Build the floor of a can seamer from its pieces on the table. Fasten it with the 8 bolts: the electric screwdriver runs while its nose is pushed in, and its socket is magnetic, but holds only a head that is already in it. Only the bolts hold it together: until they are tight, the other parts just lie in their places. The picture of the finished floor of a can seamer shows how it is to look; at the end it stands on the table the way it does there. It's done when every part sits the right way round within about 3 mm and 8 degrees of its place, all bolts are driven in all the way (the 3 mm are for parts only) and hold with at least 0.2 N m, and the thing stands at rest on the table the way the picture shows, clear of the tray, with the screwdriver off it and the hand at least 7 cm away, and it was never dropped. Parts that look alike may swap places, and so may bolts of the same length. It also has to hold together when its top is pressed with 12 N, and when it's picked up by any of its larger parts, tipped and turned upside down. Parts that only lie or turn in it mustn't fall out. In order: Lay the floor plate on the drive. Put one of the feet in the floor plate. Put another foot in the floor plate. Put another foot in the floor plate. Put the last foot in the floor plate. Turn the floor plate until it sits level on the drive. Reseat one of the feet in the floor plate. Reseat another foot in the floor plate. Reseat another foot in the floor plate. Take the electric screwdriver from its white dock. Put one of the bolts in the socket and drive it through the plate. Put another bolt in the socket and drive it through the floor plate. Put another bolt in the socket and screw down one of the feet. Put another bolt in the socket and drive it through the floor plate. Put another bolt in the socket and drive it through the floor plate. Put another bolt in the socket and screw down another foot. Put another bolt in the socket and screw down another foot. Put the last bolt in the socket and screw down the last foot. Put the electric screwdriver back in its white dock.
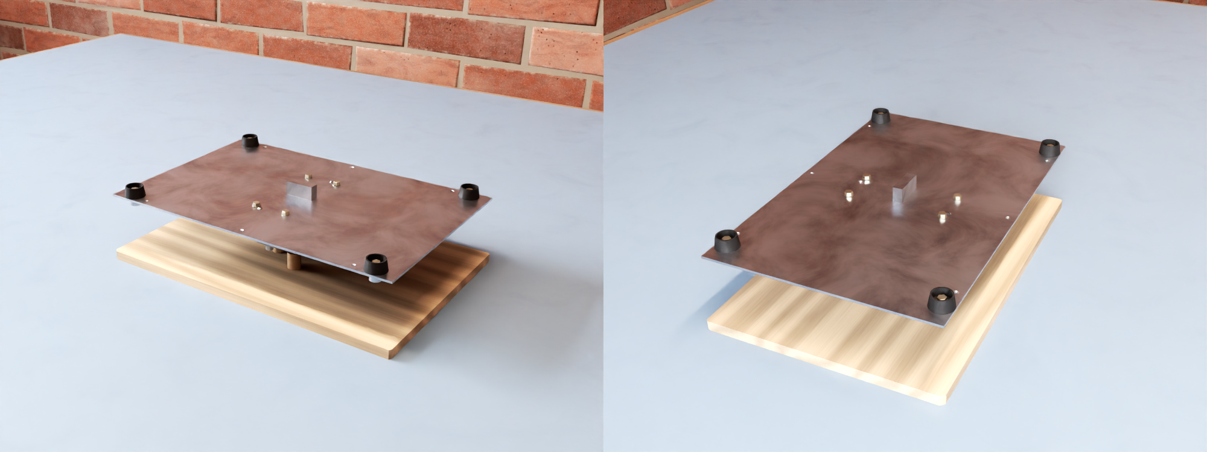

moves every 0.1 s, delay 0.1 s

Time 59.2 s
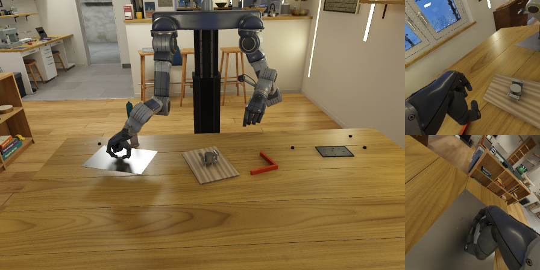C527 R416650501499600501401499511011t519528608i519563610m507545562r490543556l479542551e448620575 L543621512474596495530513594014t517474606i517433608m506457574r490460566l479461559e590618599

R537494506500475500500
R537495506500476499500
R537496507500476499500
R538497507500475500500
R537498507500475500500t499514492
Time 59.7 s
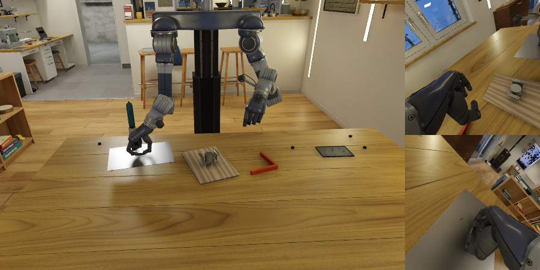C527 R436648504499600501406500465011t519528608i519563610m507545562r490543556l479542551e451624588 L543621512474596495530513594014t517474606i517433608m506457574r490460566l479461559e590618599

R537498507500475500500
R538497507500475500500
R538497508500476499500
R538498508500476499500t501514492
R537498507500475500500
